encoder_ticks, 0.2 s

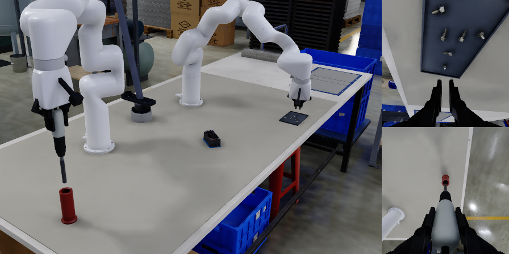R joints -27 1 -27 98 1 81 -54, 345 -721 335, 0 0 -100, 0 -100 0, 36. L joints 7 32 -23 107 -12 46 -78, 584 517 62, -10 33 -94, -96 -29 0, 13. Camera 1234 -1352 788, -52 75 -41, 82 58 2
1740,2061,1738,3164,2054,2969,1429,36,2128,2413,1789,3261,1917,2567,1165,13

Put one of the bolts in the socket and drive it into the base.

1740,2060,1738,3162,2055,2971,1429,0,2124,2437,1793,3257,1922,2550,1177,13
